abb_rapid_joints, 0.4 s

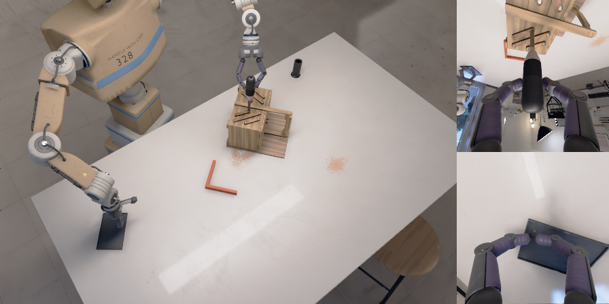R joints 71 62 -94 73 -70 4 145, 336 -490 777, -9 9 -99, 71 -69 -13, 8, tips 0 -12 130, 0 12 130. L joints 110 27 -99 78 -55 17 5, 553 114 1083, 33 -50 -80, 83 56 -1, 28, tips 0 22 145, 0 -23 146. Torso joints 508. Base. Camera 996 -780 2135, -28 47 -84, 85 52 0
T_ROB_R: MoveAbsJ [70.9,61.8,-94.2,73.0,-70.2,3.5,144.9], vmax, fine, tool0;
T_ROB_R: g_MoveTo 7.6;
T_ROB_R: Set_thumb [0.0,-12.3,129.8];
T_ROB_R: Set_index [0.0,11.9,130.3];
T_ROB_L: MoveAbsJ [110.2,27.2,-98.6,77.9,-55.3,17.4,5.0], vmax, fine, tool0;
T_ROB_L: g_MoveTo 27.9;
T_ROB_L: Set_thumb [0.0,21.9,145.1];
T_ROB_L: Set_index [0.0,-22.6,146.1];
Set_torso [508.4];
Set_base [0.0,0.0,0.0];

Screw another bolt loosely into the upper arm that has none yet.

T_ROB_R: MoveAbsJ [70.9,61.7,-94.2,72.8,-70.2,3.6,144.8], vmax, fine, tool0;
T_ROB_R: g_MoveTo 8.1;
T_ROB_R: Set_thumb [0.0,-12.8,129.9];
T_ROB_R: Set_index [0.0,12.0,130.2];
T_ROB_L: MoveAbsJ [109.3,27.4,-98.8,78.1,-54.7,16.8,4.7], vmax, fine, tool0;
T_ROB_L: g_MoveTo 12.9;
T_ROB_L: Set_thumb [0.0,-5.1,133.1];
T_ROB_L: Set_index [0.0,18.3,124.1];
Set_base [0.0,-0.1,0.0];
